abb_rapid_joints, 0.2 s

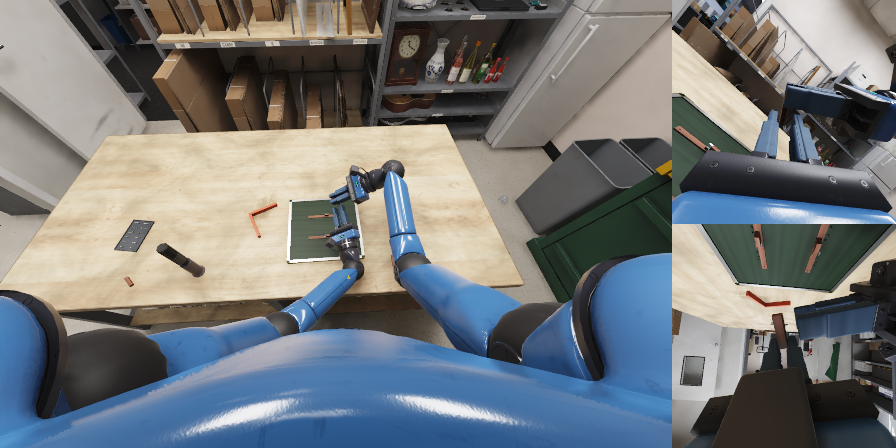R joints -1 27 75 57 -97 85, 593 -24 203, -1 83 -55, -96 -16 -22, 13. L joints -47 12 58 -115 -64 -26, 570 -41 166, 96 16 23, 1 -83 56, 20. Torso joints 697. Base. Camera 98 -4 848, 52 -3 -86, -6 -100 0
T_ROB_R: MoveAbsJ [-0.6,26.9,75.5,57.3,-96.8,85.1], vmax, fine, tool0;
T_ROB_R: g_MoveTo 12.9;
T_ROB_L: MoveAbsJ [-46.5,12.4,58.5,-115.5,-64.0,-25.8], vmax, fine, tool0;
T_ROB_L: g_MoveTo 19.7;
Set_torso [697.3];
Set_base [0.0,0.0,0.0];

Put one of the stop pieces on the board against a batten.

T_ROB_R: MoveAbsJ [-0.6,26.8,75.7,57.3,-96.8,85.1], vmax, fine, tool0;
T_ROB_R: g_MoveTo 0.1;
T_ROB_L: MoveAbsJ [-45.3,13.3,57.9,-115.9,-62.8,-25.6], vmax, fine, tool0;
Set_base [0.0,0.1,0.0];
